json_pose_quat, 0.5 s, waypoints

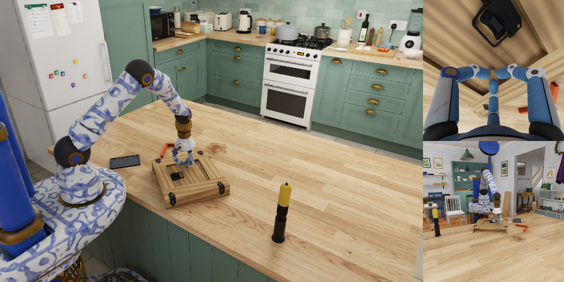R 530 -76 61, 0 -1 -100, 32 95 0, 13, tips 0 -15 132, 12 7 133, -13 8 132. Base. Camera -385 -884 868, 71 51 -49, 58 -81 0
{"arm": {"position": [0.530, -0.076, 0.061], "rotation": [0.003, 0.160, 0.987, -0.002], "gripper": 0.013, "thumb": [0.000, -0.015, 0.132], "index": [0.012, 0.007, 0.133], "middle": [-0.013, 0.008, 0.132]}, "base": [0.000, 0.000, 0.000]}

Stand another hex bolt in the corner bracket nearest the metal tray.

{"arm": {"position": [0.528, -0.081, 0.055], "rotation": [0.003, 0.321, 0.947, -0.002], "middle": [-0.012, 0.007, 0.132]}}
